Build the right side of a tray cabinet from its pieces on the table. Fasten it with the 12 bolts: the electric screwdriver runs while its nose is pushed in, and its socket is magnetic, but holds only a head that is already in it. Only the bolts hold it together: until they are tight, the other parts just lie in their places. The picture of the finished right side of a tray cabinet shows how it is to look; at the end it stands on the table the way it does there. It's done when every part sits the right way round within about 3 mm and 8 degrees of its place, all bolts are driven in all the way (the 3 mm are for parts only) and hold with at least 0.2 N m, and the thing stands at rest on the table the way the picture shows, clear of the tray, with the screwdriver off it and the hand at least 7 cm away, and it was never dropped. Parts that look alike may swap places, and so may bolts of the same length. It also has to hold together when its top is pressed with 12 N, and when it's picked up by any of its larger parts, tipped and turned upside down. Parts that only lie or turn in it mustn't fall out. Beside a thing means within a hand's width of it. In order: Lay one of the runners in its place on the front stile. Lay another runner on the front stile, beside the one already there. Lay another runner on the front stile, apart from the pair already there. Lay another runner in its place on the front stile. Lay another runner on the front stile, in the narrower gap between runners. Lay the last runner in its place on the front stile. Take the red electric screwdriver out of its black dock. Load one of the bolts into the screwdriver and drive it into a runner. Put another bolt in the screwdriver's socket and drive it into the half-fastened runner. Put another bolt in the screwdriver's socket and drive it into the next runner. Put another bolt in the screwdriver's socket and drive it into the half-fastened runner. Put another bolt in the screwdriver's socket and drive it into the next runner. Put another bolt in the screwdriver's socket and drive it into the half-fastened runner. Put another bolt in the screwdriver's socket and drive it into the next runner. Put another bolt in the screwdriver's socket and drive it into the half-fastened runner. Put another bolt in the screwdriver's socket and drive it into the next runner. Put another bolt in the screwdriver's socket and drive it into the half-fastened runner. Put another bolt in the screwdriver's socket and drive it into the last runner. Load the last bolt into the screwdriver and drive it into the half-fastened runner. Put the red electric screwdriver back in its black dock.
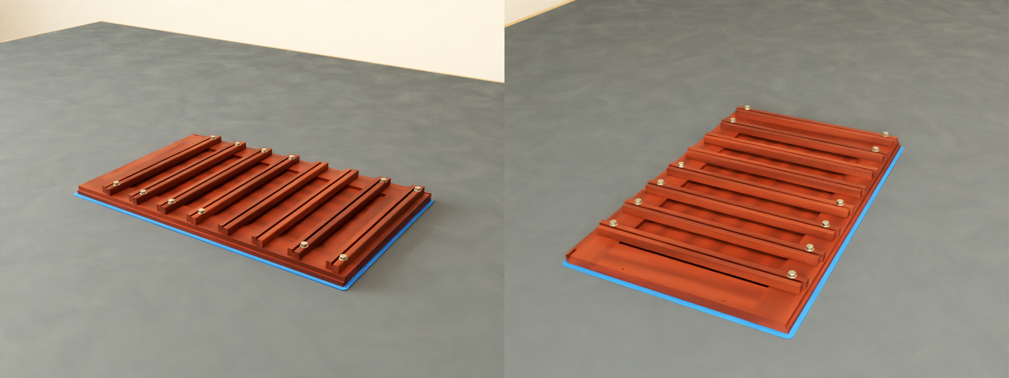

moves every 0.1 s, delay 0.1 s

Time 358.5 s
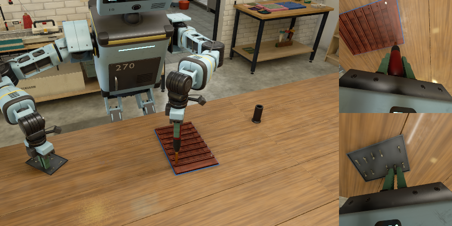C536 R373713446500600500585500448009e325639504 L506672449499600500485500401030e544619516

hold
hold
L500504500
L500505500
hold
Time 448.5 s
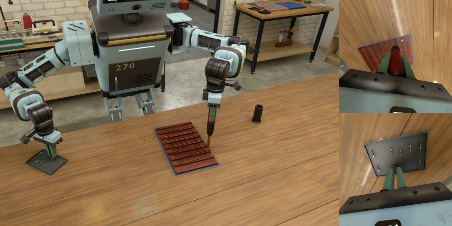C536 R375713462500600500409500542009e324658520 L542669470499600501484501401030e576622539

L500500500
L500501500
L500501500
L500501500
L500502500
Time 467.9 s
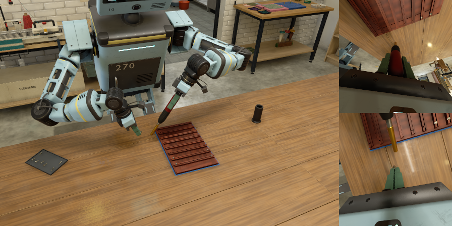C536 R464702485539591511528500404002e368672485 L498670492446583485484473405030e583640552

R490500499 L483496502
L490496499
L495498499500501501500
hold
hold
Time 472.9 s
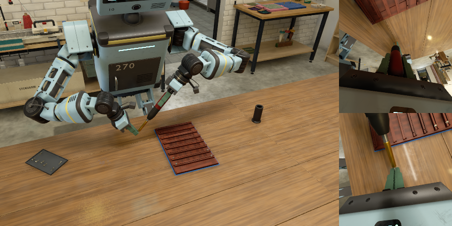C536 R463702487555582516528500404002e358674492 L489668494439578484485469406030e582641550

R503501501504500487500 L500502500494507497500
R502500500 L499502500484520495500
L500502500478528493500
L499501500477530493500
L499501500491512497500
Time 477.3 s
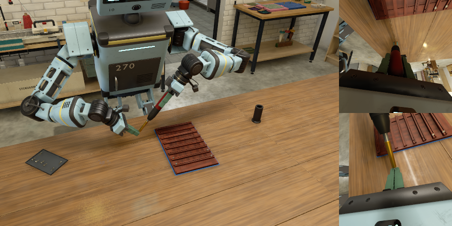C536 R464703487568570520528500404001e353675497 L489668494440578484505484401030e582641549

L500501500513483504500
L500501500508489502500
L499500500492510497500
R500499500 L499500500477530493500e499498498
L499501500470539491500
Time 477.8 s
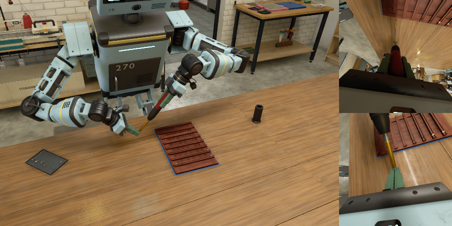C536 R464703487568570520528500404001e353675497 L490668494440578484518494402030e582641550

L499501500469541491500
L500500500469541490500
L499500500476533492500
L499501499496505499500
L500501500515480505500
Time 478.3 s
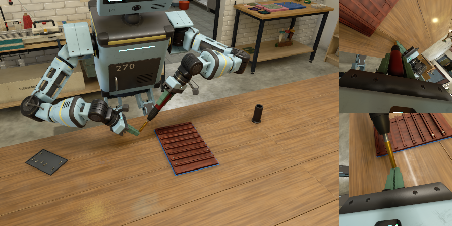C536 R464703487568570520528500404002e353675497 L489668494440579484449448432030e581642549

L500500500522470507500e501496500
L499500500520473506500
L499500500511485503500
hold
hold
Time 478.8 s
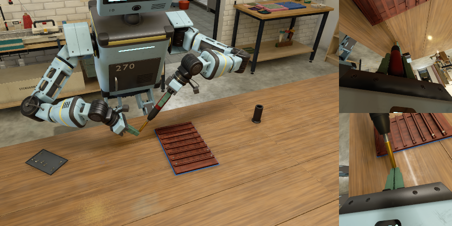C536 R464703487568570520528500404002e353676497 L489668494440578484484469406030e582641549

hold
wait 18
R499501500
R496504500
R495505499499500505500
R494505498497500512500
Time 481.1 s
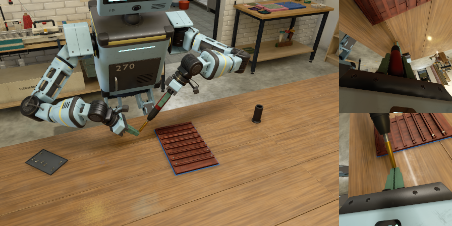C536 R464703487569570520528500404002e352676498 L489669494440578484484469406030e582642549

R494501498495500515500
R492498498495500516500
R491495497495500517500
R492494497495500516500
R495496499496500511500
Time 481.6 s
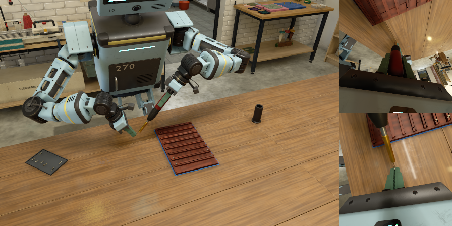C536 R460703486548587514528500404002e359673490 L489669494440579484484469406030e581641549

R498498499498500505500
R499500500 L500499500
hold
hold
hold
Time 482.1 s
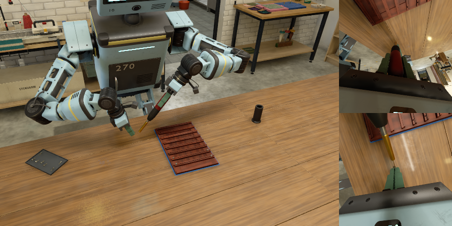C536 R458702485538592511528500404002e363671487 L489669494440579484484469406030e582641549

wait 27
R501500500
R506502502
R510504503
R510504503
R508501502
R505498502
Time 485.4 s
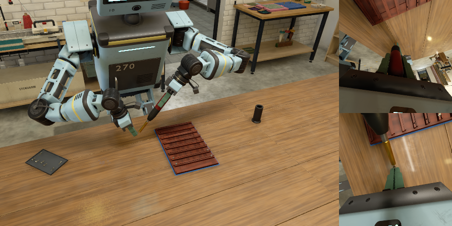C536 R462703486538592511528500404002e366673487 L489669494440579484484469406030e582641549

R503497501
R501496500
R499496500501500498500
R499496500503500492500
R500498501504500487500
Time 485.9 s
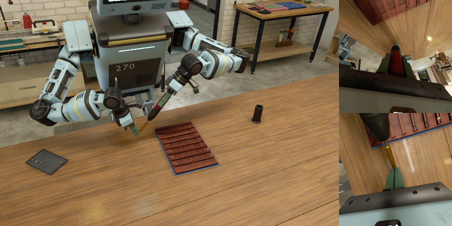C536 R463702487539591511528500404002e367673486 L489668494440579484484469406030e582641549

R501499501505500484500
R502499501505500483500
R503500501505500483500 L500501500500499499500
R503501501504500485500 L500501500498502498500
R503501500502500491500 L500501499489514496500
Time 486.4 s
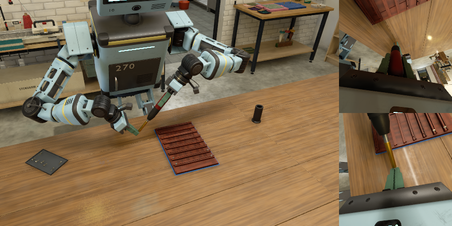C536 R463702487563575519528500404002e355675495 L489668494439578484485469406030e582641550

R502500500501500497500 L500501499481525494500
L500501500477530493500
L500501500482524494500
L499500500501498500500
L499500500520472506500e500496500
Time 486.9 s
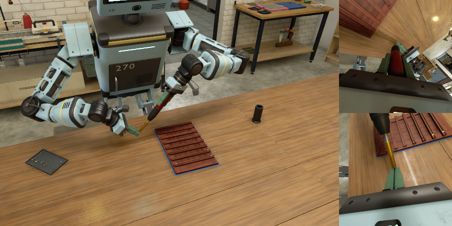C536 R464703487569570520528500404001e353676497 L489668494440579484448447433030e581642549

L499500500529461509500
L500501500530459510500
L500501500530459509500
L499500500526465508500
L499500500506492502500e500496499
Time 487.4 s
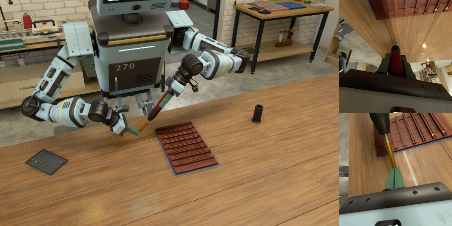C536 R464703487569570520528500404001e353676497 L490669494440578484512488401030e582642550

L499500500486518496500
L499500500478529493500
L499500500479528494500
L500500500488517496500
L500500500496505499500
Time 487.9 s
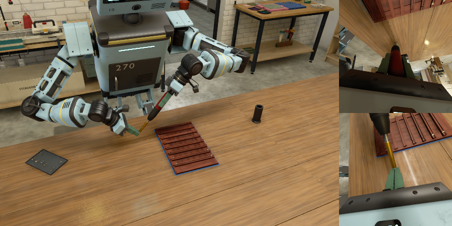C536 R464703487569570520528500404001e353676497 L489669494440579484489472404030e582641550

hold
hold
L499500499
hold
hold
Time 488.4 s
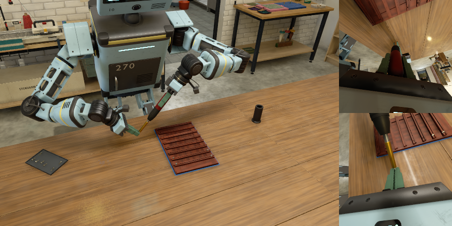C536 R464703487569570520528500404002e353676497 L489669494440579484485469406030e582641550

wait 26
R500500501500500500514
R500500501500500500512
hold
hold
L501499501
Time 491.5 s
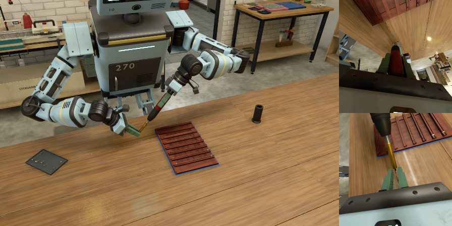C536 R464703487569570520528500404014e353676497 L489669493440579484485469406030e581641549

R498499499 L503499501
R496497498 L505498501
R494495498 L508498502
R490494497502502502496 L511498502500500499500
R483494494505506504500 L516498500501499497500
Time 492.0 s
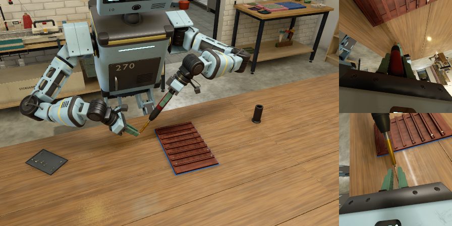C536 R463701486569570520528500404014e352675497 L491669494440579484485469406030e583641551

R477495491507510507500 L522497497502499495500
R470499489510515510500 L528496494504499491500
R465501486513519513500 L533495491505498488500
R460503485515523515500 L536494488505498487500
R458505483515525515500 L538494486505498486500
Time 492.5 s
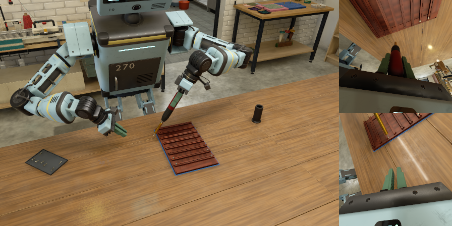C536 R448700481561577517504519402009e343667499 L505667492452587487483477404030e584636552

R457505484514526515500 L538494486505498485500e496480490
R457504484513527515500 L537494486505497484500
R457504484512528515500 L538493485505497484500
R457505483511528515500 L537494486505498485500
R457505483510529514500 L533497488504498487500
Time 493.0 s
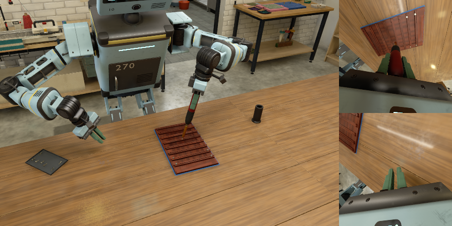C536 R425702473545588512449537423009e332654503 L526664484480598495483492402030e582626547

R457505484508529514500 L527501490503498489500
R458504484507530514500 L519505493502499492500
R458503483506530513500 L513506495501499495500
R457503483505531513500 L506507498501500497500
R458504483504531513500 L501506499
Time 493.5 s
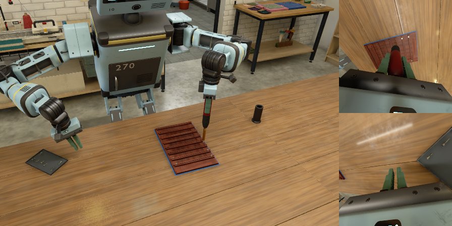C536 R401705464526596506408527471009e325643507 L539666478498600500484500401030e580624544

R458504483502531512500
R458503483501530511500
R462506485500527510500
R469509489499523508500
R477511492499517506500
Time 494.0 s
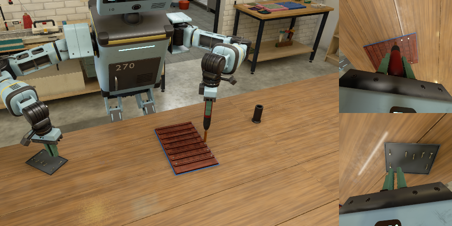C536 R378707455507600501404507528009e322636509 L539667478499600500484500401030e579624543

R485511495500511504500
R493509498500505502500
R498507499
hold
hold
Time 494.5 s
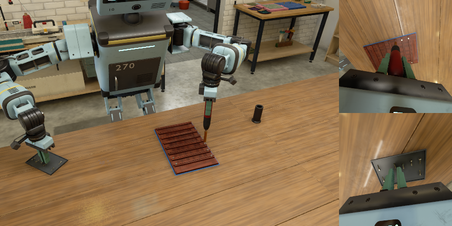C536 R370712453501600500411501545009e322637510 L539667478499600500484500401030e579624543

hold
hold
R500500500
hold
hold
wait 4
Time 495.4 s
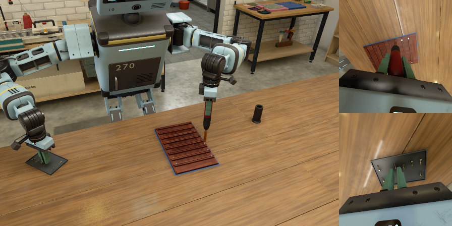C536 R371713453501600500411501545009e322637509 L539667478499600500484500401030e579624543

hold
hold
hold
hold
hold
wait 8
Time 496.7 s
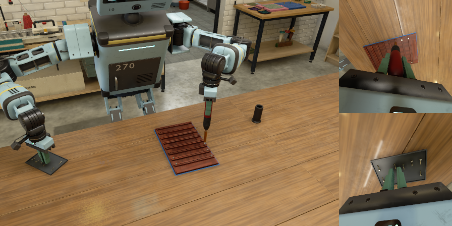C536 R371713453501600500411501545009e322637509 L539667478499600500484500401030e579624543

hold
hold
hold
hold
hold
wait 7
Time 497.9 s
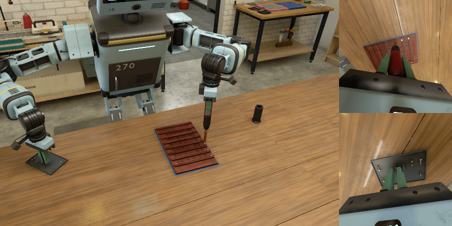C536 R371713453501600500411501545009e322637509 L539667478499600500484500401030e579624543

hold
hold
hold
hold
hold
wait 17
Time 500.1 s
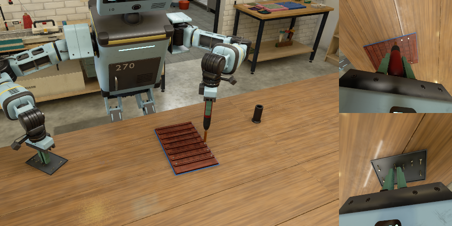C536 R371713453501600500411501545009e322637509 L539667478499600500484500401030e579624543

hold
hold
hold
hold
hold
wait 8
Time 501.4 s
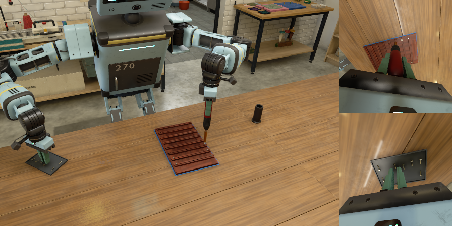C536 R371713453501600500411501545009e322637509 L539667478499600500484500401030e579624543

hold
hold
hold
hold
hold
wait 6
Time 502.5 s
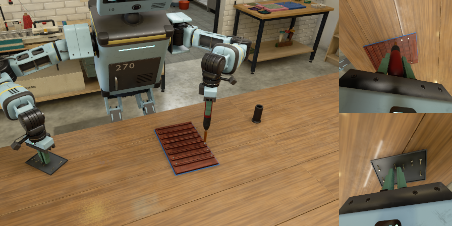C536 R371713453501600500411501545009e322637509 L539667478499600500484500401030e579624543

hold
hold
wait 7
L500500501
L500501501
L500502501
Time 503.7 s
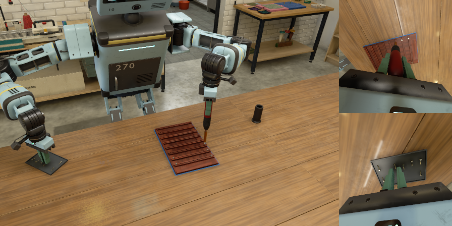C536 R371713453501600500411501545009e322637509 L539668478499600500484500401030e580624543

L500502501
L500501500
L500500500
L499501500
hold
